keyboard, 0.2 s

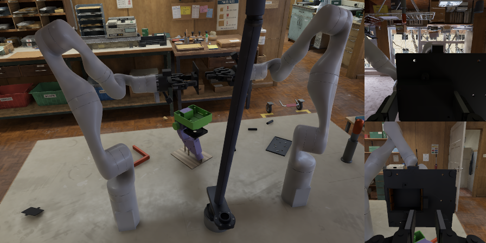R 116 408 1110, -99 0 -15, -15 0 99, 26. L 24 409 1060, 99 0 15, -15 0 99, 64. Camera 813, -2 50 87, 100 3 0

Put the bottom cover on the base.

R> a17 f1 s2 x4 L> x10
